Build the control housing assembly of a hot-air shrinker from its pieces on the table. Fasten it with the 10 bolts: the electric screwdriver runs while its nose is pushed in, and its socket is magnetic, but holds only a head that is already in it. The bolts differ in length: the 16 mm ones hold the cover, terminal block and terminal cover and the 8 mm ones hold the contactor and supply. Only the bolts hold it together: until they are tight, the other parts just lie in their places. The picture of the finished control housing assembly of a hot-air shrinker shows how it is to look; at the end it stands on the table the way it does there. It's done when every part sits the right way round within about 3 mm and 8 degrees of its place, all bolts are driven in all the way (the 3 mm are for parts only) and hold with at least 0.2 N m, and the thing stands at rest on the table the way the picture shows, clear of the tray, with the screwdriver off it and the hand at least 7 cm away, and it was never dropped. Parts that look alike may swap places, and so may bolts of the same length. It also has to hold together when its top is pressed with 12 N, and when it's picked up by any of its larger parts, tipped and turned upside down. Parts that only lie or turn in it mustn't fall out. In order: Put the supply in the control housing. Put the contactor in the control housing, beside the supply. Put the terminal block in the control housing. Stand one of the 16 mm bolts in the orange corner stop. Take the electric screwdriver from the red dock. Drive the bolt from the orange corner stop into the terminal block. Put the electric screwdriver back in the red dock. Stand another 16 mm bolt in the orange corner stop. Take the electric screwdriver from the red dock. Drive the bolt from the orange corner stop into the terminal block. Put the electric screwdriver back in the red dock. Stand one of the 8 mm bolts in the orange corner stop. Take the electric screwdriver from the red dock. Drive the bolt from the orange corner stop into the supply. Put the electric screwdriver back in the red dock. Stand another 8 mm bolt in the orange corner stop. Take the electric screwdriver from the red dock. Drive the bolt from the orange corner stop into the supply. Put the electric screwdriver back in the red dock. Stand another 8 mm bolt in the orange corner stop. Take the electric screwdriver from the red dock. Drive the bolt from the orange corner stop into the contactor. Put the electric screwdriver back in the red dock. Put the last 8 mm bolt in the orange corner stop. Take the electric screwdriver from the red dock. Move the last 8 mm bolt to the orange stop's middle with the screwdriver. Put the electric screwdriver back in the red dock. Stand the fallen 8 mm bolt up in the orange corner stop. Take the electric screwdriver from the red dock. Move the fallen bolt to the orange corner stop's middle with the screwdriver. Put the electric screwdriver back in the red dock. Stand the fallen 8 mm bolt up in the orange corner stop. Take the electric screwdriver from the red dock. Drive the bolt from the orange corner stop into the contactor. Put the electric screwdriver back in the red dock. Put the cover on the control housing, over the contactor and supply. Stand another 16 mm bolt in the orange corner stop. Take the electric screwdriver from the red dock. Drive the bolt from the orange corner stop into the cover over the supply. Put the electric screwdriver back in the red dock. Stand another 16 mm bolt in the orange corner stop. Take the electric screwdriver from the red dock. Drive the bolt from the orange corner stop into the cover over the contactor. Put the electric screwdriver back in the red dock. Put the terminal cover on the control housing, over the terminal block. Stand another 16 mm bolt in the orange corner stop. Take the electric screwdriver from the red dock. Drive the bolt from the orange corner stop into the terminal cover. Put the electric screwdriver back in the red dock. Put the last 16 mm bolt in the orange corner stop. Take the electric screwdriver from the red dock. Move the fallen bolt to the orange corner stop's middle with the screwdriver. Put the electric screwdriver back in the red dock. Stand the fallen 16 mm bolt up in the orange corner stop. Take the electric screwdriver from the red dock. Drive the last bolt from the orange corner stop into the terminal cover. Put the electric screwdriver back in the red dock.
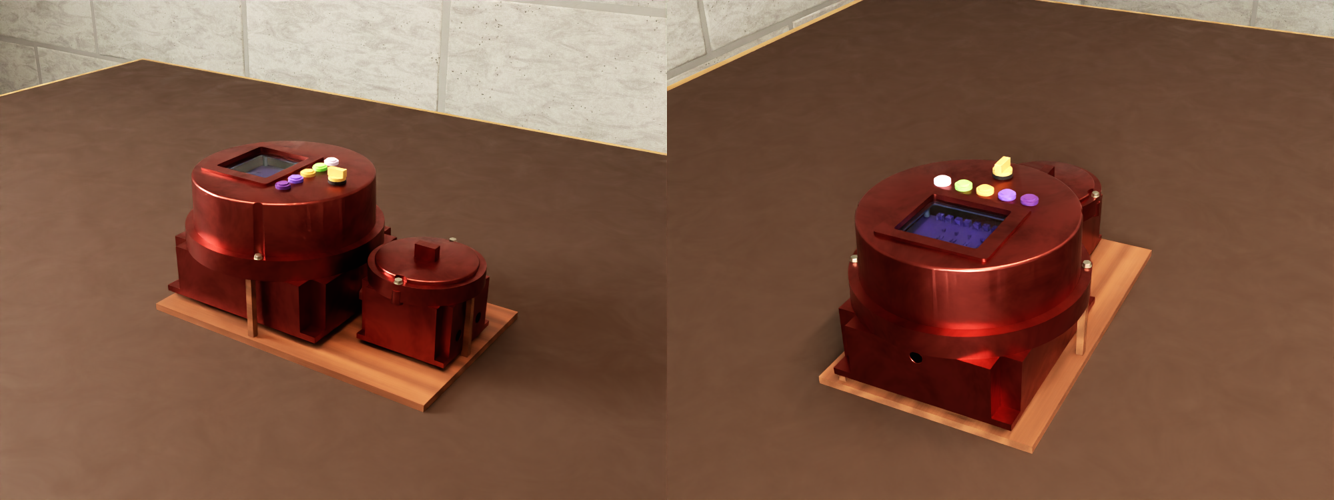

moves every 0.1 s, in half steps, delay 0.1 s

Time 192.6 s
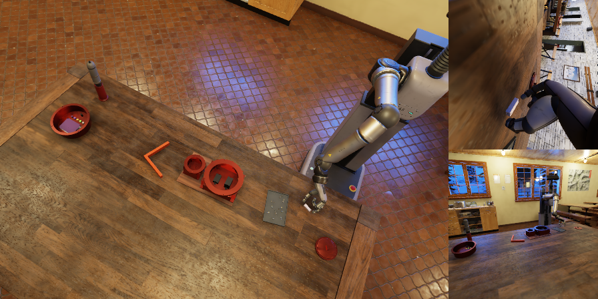C558 R622786357445574461559501419030t513510604i512569606m505537562r491534555e668691409

R503464501e499466506
R504474502
R502486503
R503494501
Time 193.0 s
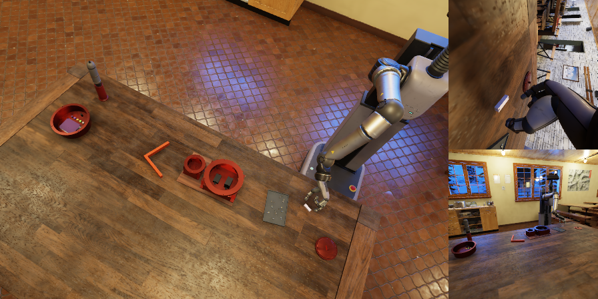C558 R622780357445574461559501419030t513510604i512569606m505537562r491534555e669685409

hold
hold
hold
hold
R501498502
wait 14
Rt500501500
R501496502500502496500t500500501
R501496502499506491500t500501500
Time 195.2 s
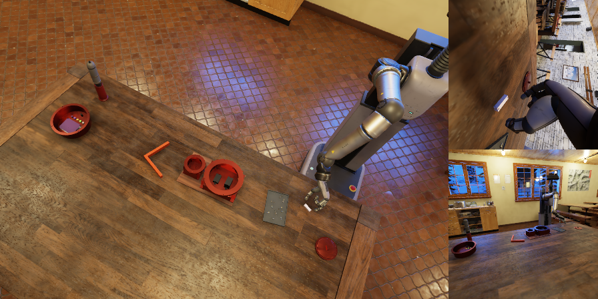C558 R622780357445574461559501419030t513510604i512569606m505537562r491534555e668685409

R498494501498512485500t500505500i500496500r500500499
R497494502496518479500t501512499i501490499m500500498r500500498
R495492503496522472500t501520496i502481496m500500497r500500497
R496492505496526467500t501520495i502480495
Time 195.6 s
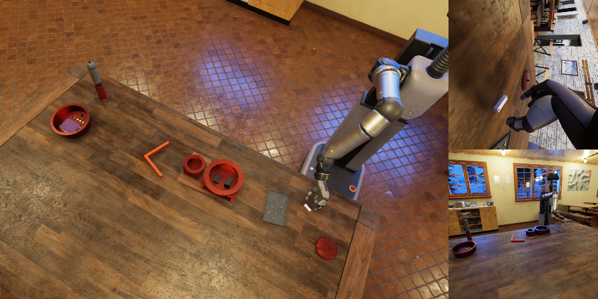C558 R622779357449578463553495416024t513515604i513565606m505537562r491534555e666684410

R494492506495526465500t499493501i499506501m500500502r500500502
R494492506495528465500t499488503i498511503
R494492506495528465500i499512503m500500502
R496492505495526465500t500496500i500502500m500500501
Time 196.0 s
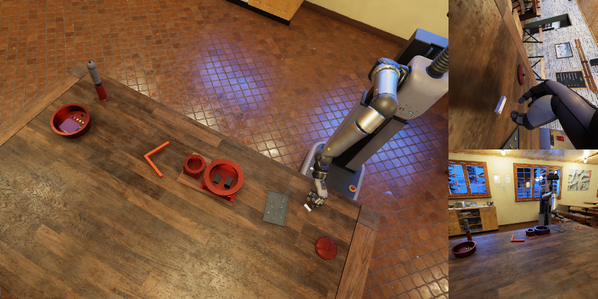C558 R621779358460586468537483408015t513521604i513559605m505537562r491534555e661682413

R494492506495526465500
R493494504495528465500t500502500i500498500
R493494504495528465500
R494494506495528465500t500503500i500497500
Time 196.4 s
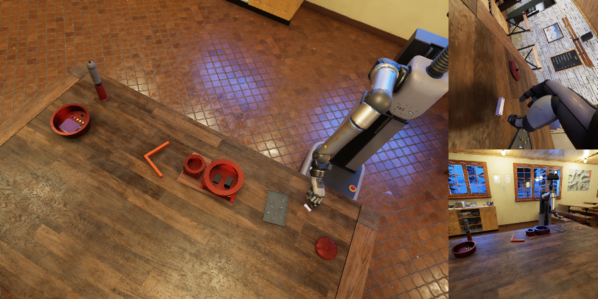C558 R620778359475592470516474405019t513517604i513561605m505537562r491534556e656680417

R493492507495526465500t500507499i500494499m500500499r500500499
R494492506495526465500t501514497i501486497m500500497r500500497
R494494506495528465500t502521494i503480494
R494494506495528465500t502518494i503483494m500500497
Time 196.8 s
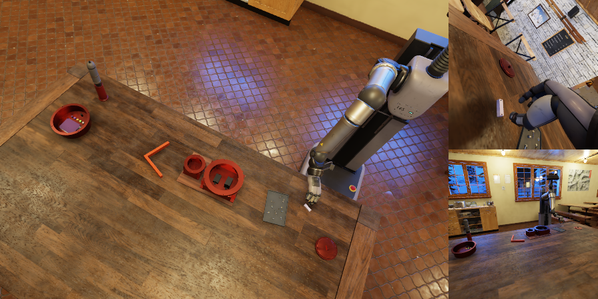C558 R619777360490595470493470405009t513524604i513555604m505537561r491534554e651679420

R494494506495528465500t501510497i501492497m500500497r500500498
R493494507495528465500t499488504i498512504m500500503r500500503
R494492509495526465500m500500502
R495492508495526465500i498510503
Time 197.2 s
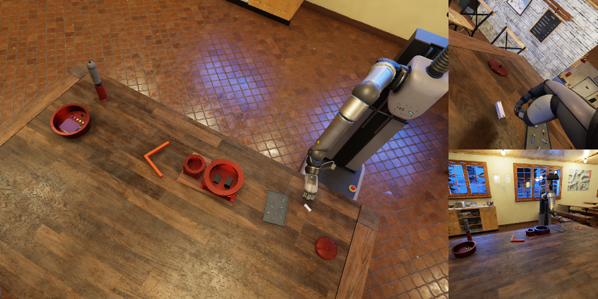C558 R618776361505594467470470409000t514534601i514545602m505537559r491534552e646679424

R495494508495526465500m500500502
R495494508495528465500
R495496508495528465500
R495494508495528465500
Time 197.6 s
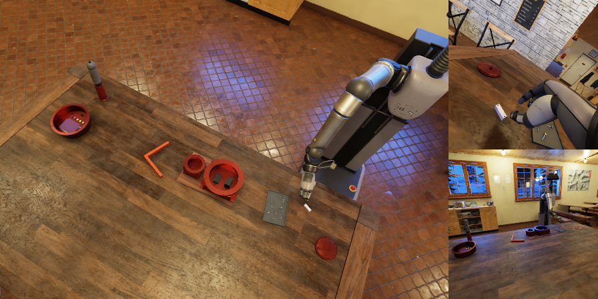C558 R617775362520590462450476417010t513524605i513555605m505537562r491534556e642679429

R494496506495528465500
R494494506495528465500
R495496508496526467500
R495496508494526468500
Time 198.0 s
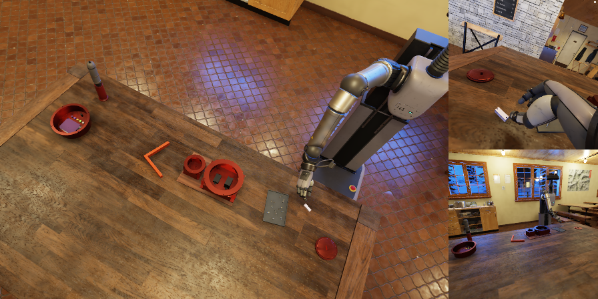C558 R616775363531583454432486428010t513523605i513555605m505537563r491534556e638680434

R499502506495522473500
R499510503495518477500
R504522495499512487500
R506528491500506493500
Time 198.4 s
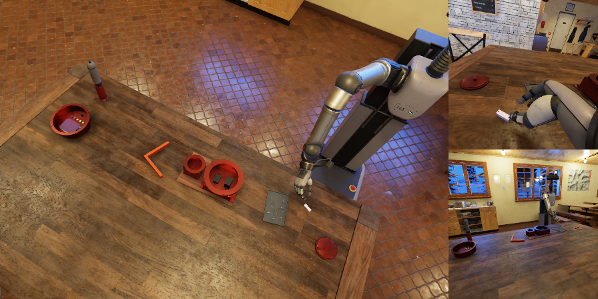C558 R616775364539575447421497439010t513523605i513555605m505537563r491534556e634682437

R509522492
hold
hold
hold
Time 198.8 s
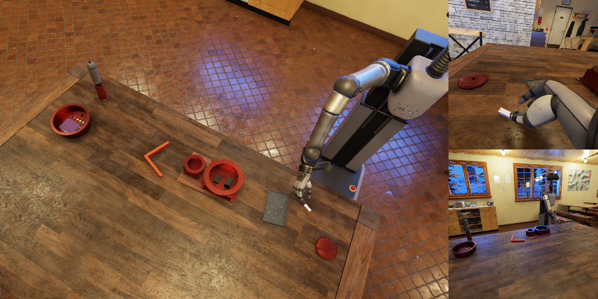C558 R617779362540574446419500441010t513523605i513555605m505537563r491534556e635685436

hold
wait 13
R502504499
R504514495
R506524491
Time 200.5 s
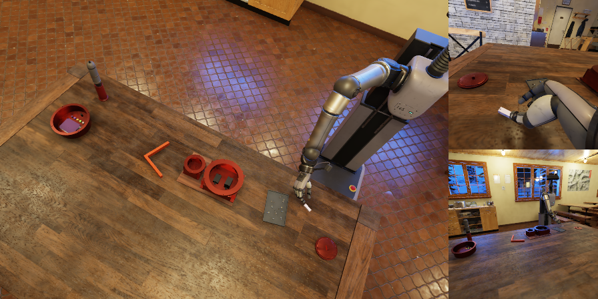C558 R617780362540574446419500441010t513523605i513555605m505537563r491534556e635686436

R510532486500502500500
R511536488
R511532488
R507520493
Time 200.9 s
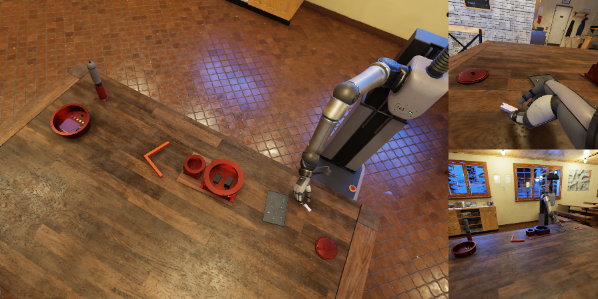C558 R618786360539574446419500442010t513523605i513555605m505537563r491534556e636691433

hold
hold
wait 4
R503500501
hold
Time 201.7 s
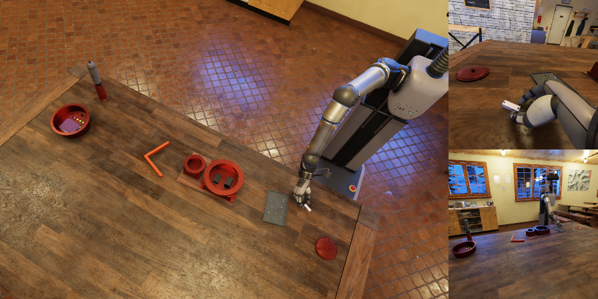C558 R618788359539574445419500442010t513523605i513555605m505537563r491534556e636693432

R503502501
R501504502
R501504502
R503504501
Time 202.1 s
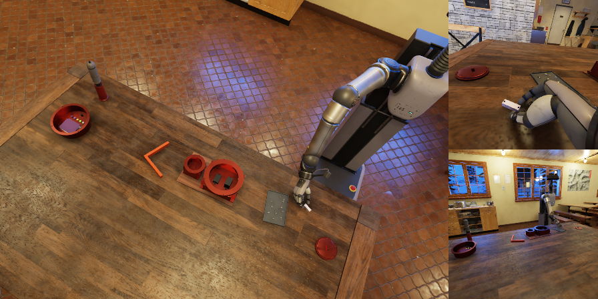C558 R618788359539574445419500442010t513523605i513555605m505537563r491534556e636694431

R503498501t499500500
hold
hold
hold
hold
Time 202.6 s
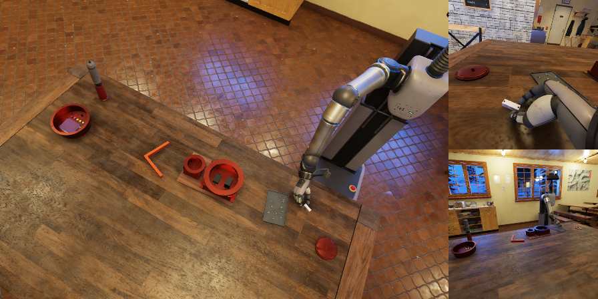C558 R618788359539574445419500442010t513523605i513555605m505537563r491534556e636694431

hold
Rt499499500
Rt499500500i500499500
Rt499501500
Rt499502500i500498500
R503500501t500504499i501497499m500500499r500500499
Rt500506499i501495499m500500497r500500497
R500502500t500506499i501495499
R500502500m500500497
Rm500500497r500500498
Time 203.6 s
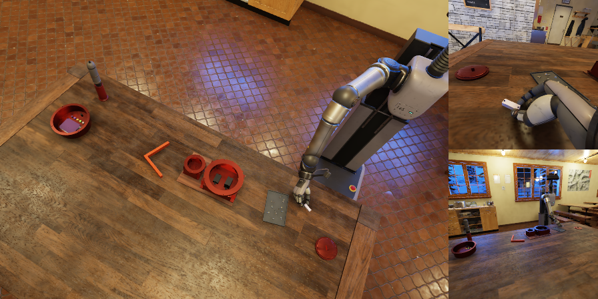C558 R618789359539574445419500442002t514528604i514550604m506537560r491534553e636694431

R503502501t499503499i500498500r500500498
Rm500500498r500500498
Rt499504499i500497499m500500498r500501498
R503500501
hold
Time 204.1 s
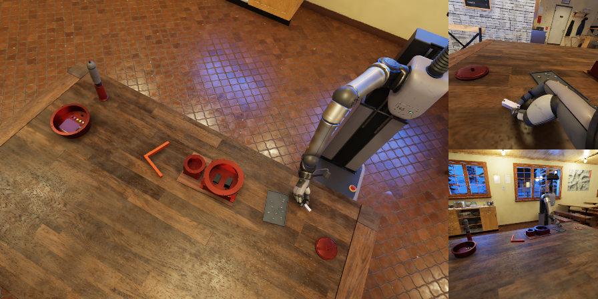C558 R618789359539574445419500442001t514529604i514549605m506537557r491534551e636694431

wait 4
Rt498503499
Ri500497499
hold
hold
hold
Re486510518
hold
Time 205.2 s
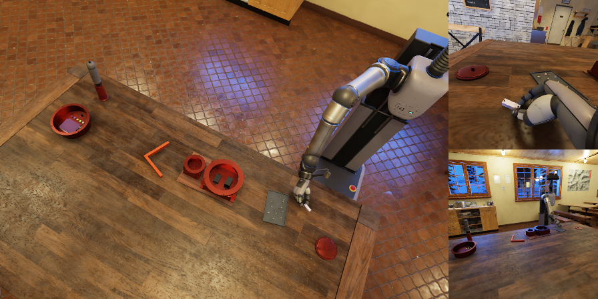C558 R619789359539574445419500442001t514529604i513550604m506537556r491535550e636694431

hold
hold
R502498499
R502490499
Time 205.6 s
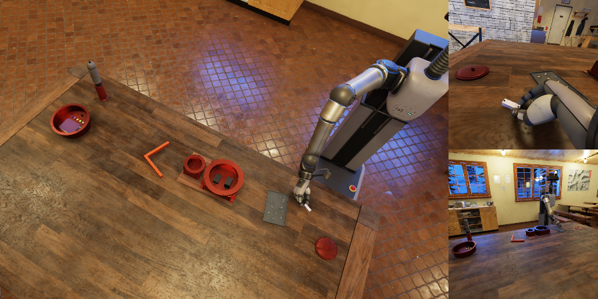C558 R619789359539574445419500442001t514529604i513549604m506537556r491535550e635695434

R501482502
R501472502
R501466502
R503468501t501503499
